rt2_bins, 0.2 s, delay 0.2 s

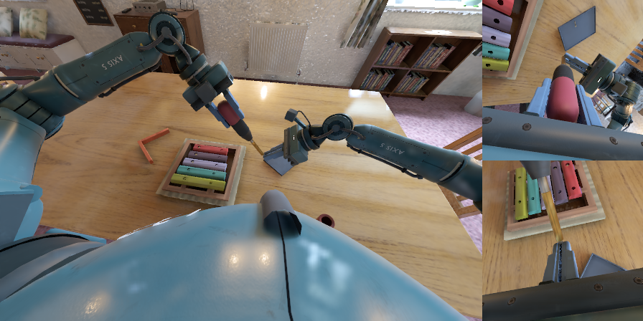R 439 -14 98, 0 72 -70, 100 0 0, 1. L 437 95 233, -6 -59 -81, 26 -79 55, 35. Base. Camera 103 13 503, 59 11 -80, 18 -98 0

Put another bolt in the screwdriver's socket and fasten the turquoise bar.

0 128 128 128 128 128 128 255 128 128 128 127 125 125 255 128 128 128
